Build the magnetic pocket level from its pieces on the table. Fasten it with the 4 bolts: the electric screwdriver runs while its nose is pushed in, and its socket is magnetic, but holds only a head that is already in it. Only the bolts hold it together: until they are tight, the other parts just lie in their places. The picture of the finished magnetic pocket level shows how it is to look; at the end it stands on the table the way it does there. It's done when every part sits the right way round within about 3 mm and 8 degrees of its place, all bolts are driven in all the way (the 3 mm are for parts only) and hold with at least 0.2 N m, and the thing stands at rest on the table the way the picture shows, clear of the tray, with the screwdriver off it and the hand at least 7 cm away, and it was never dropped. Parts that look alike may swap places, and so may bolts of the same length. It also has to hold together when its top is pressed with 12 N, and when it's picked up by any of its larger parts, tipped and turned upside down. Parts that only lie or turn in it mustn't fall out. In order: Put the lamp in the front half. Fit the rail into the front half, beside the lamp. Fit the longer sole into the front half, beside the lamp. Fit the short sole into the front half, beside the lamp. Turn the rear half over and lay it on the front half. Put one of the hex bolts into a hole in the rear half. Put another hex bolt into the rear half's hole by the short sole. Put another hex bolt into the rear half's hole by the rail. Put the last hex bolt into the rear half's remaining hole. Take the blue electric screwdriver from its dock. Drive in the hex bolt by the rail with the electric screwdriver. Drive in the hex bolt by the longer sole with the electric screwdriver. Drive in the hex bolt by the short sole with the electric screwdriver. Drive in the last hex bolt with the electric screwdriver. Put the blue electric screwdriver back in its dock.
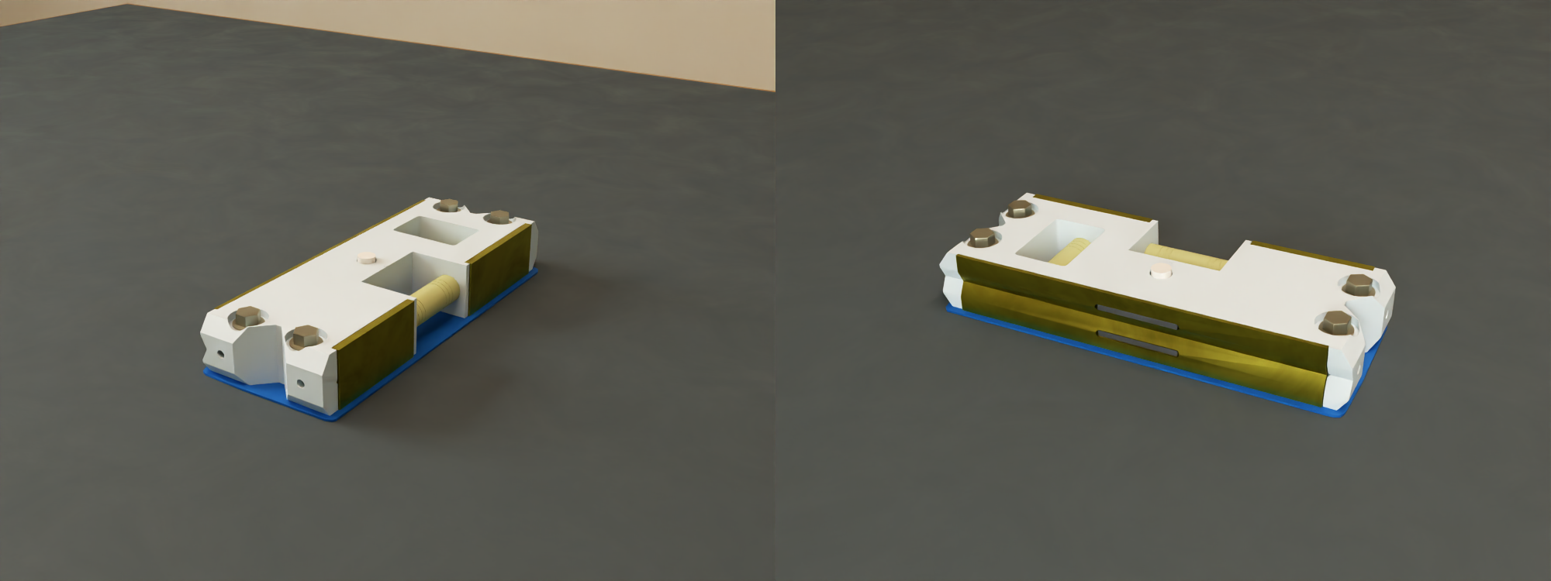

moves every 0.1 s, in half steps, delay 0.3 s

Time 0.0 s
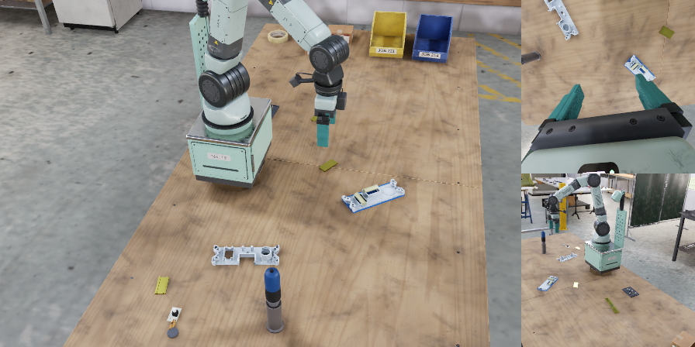C540 R534709532500600500527500596094e478612579

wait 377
R493504492500500500460
R484514477500500500460
R473526454500500500460
R464538435500498500460
R457544424500498500460
R451546418500500500464
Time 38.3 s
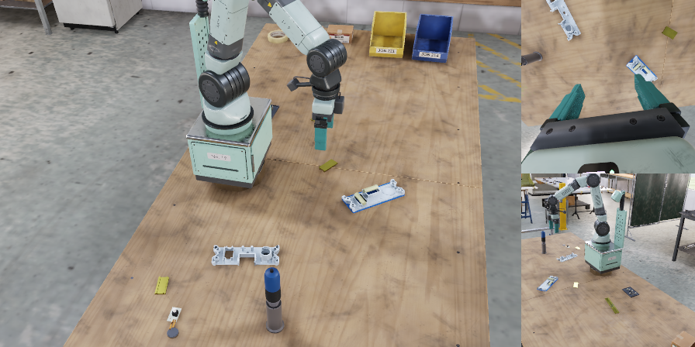C540 R531711529500600500527500596083e479612578

R446544422
R442544429498498499500
R432544437
R426544448
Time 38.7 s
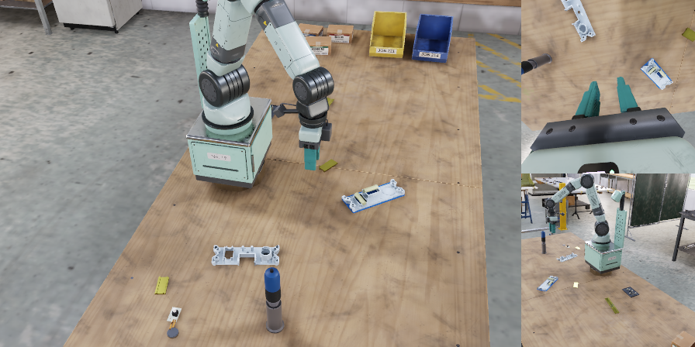C540 R521720512500600501527499596026e483615569

R420546451499498502500
R418548454
R419548460
R417550463
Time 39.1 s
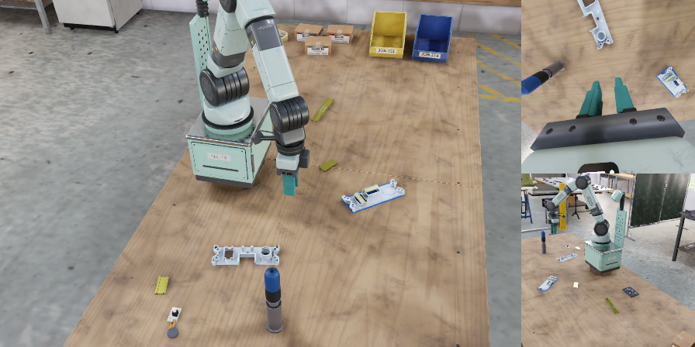C540 R504731498500600500525500597026e482619556

R415550467500498500500
R410552471
R412552472
R418550470
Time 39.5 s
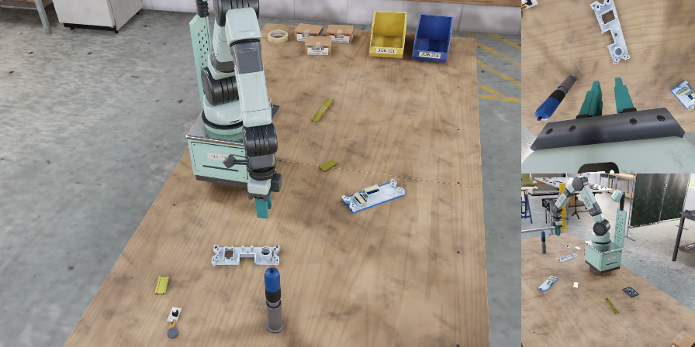C540 R486742490500600501524499597026e478624545

R419550464
R419550460500498500500
R423550453
R429550447
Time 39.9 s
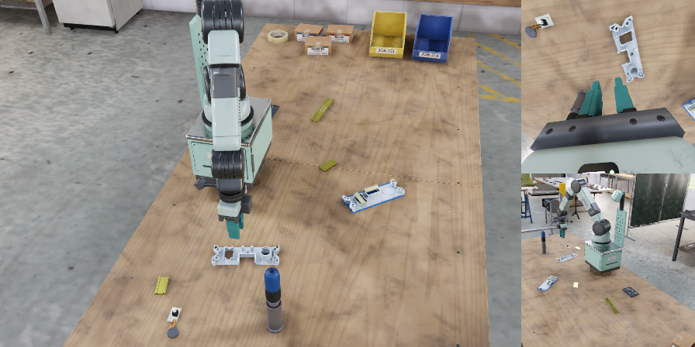C540 R470752484500600501524499597026e472629537

R430548445497498501500
R427544443
R427542443
R427544443500498500500
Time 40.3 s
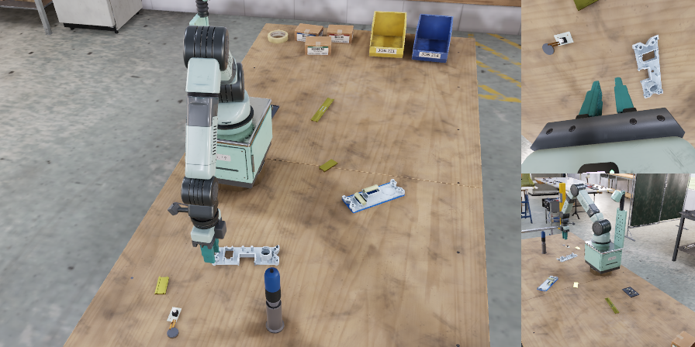C540 R453763474500600501522499597026e462639525

R427550446
R432552451
R444552461
R466550475
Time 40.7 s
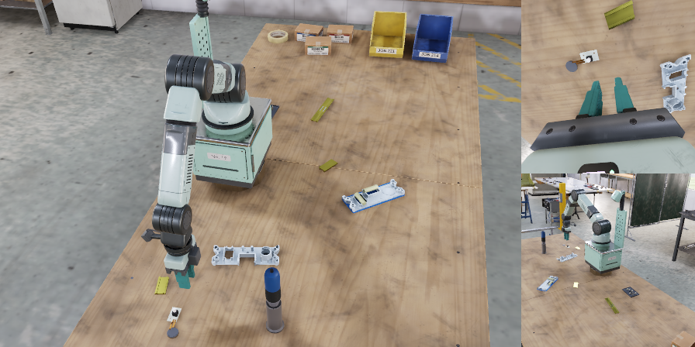C540 R437773461500600501521499598026e452652516

R485542489
R498536496
R503522499
R503510499
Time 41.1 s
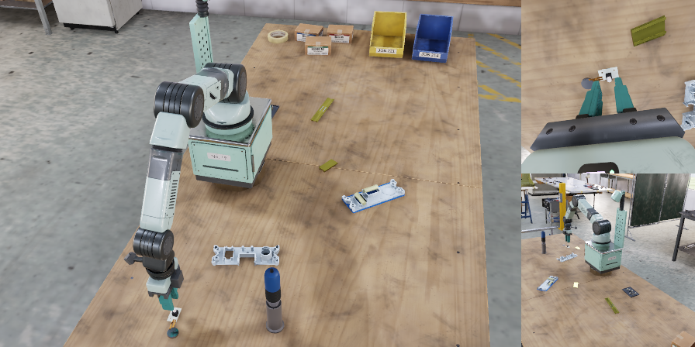C540 R427784454501600501521499598026e444666509

hold
hold
hold
hold
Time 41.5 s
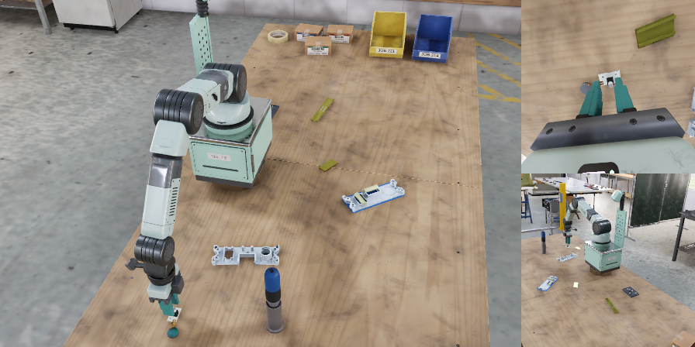C540 R427788454500600500521500598026e444670508

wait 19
R500502500
R501508503500498500500
R500516504
R497522505
R496524502
R497522501
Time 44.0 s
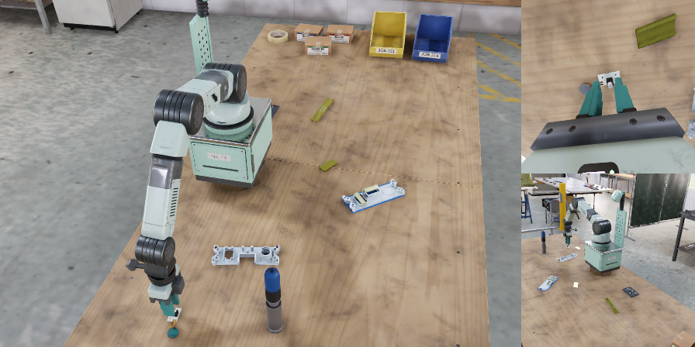C540 R427789454500600500520500598026e444670508

R500518500
R500510500
R502506501
hold
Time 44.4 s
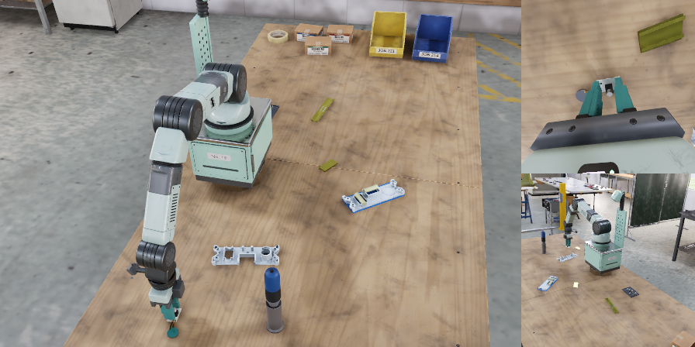C540 R427794455500600500520500598026e443674507

hold
R500500500500498500474
hold
hold
hold
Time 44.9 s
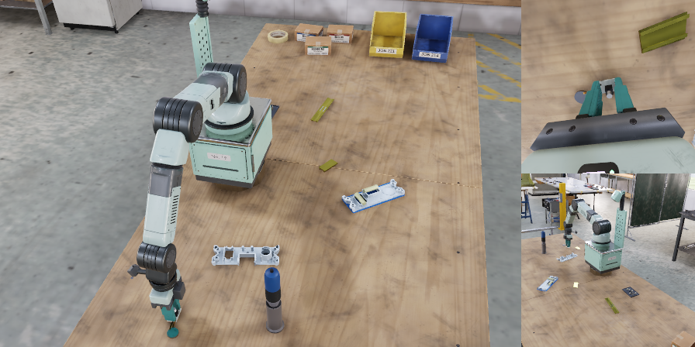C540 R427795455500600500520500598026e443675507

hold
hold
hold
hold
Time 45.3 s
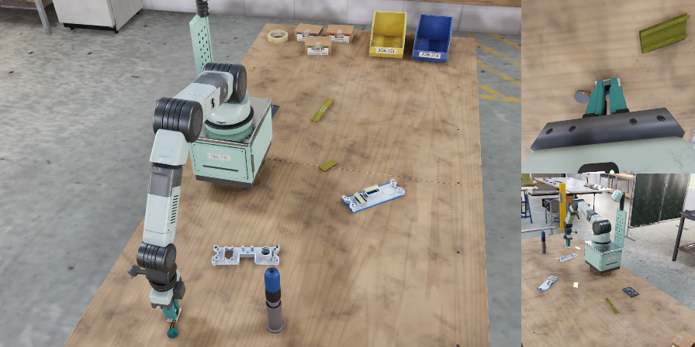C540 R427795455500600500519500598012e443675507

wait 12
R500492500
R498478499
R510468506500496500500
R534466522502488501500
R557474538503478499500
R571488549504470498500
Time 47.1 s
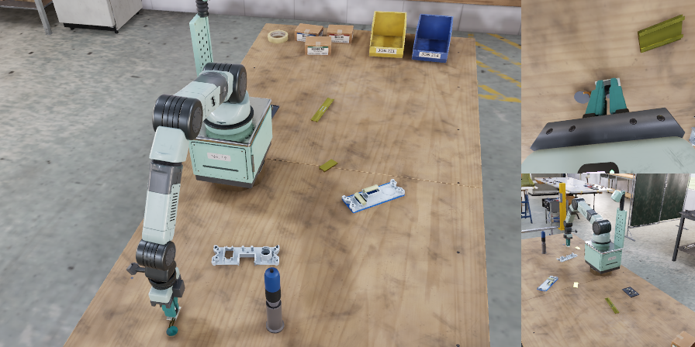C540 R427792455500600500519500598012e443673507

R577498554505466499500
R583500553505464499500
R588496556504464498500
R596494558504464498500
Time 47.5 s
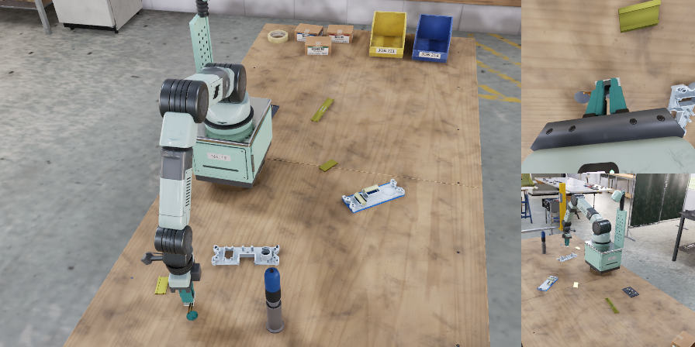C540 R440788464501600502501498600012e448664510

R599492556504464498500
R595490551504464498500
R594490550504462498500
R594490550502462497500
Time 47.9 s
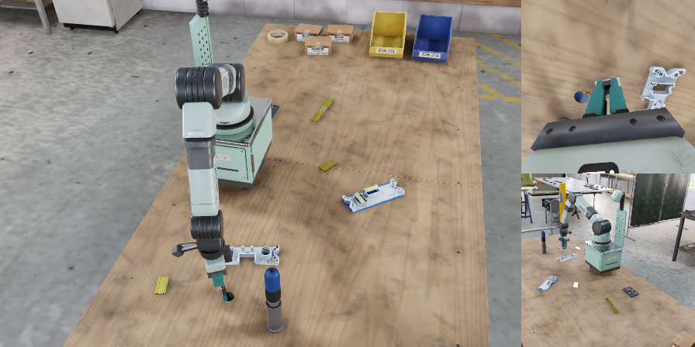C540 R460787476501600505474495596012e457657512

R590492548502464497500
R592492549502464497500
R594492550502466497500e562488517
R595494551502466497500
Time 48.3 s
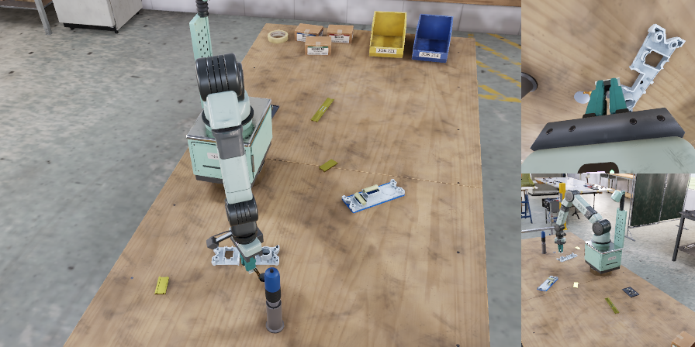C540 R483784488501600507445494583012e471651516

R595496551500466496500
R596498549500466496500
R595498548499468497500
R593498552499468497500
